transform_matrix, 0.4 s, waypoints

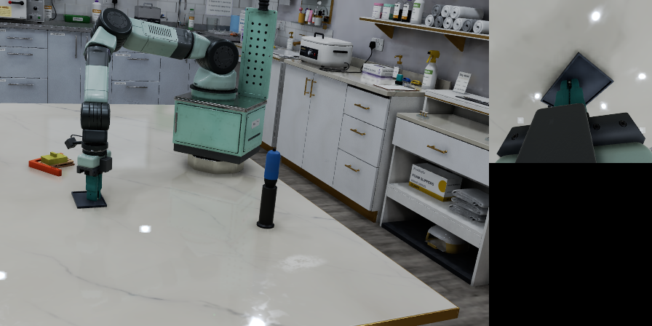R 515 -142 16, 0 0 -100, 100 5 0, 6. Camera 1778 732 598, -90 -32 -29, -36 93 10
matrix: -0.050 0.999 -0.002 0.515 0.999 0.050 -0.001 -0.142 -0.001 -0.002 -1.000 0.016; gripper: 0.006

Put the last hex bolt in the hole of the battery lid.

matrix: -0.050 0.999 -0.002 0.515 0.999 0.050 0.000 -0.142 0.000 -0.002 -1.000 0.021
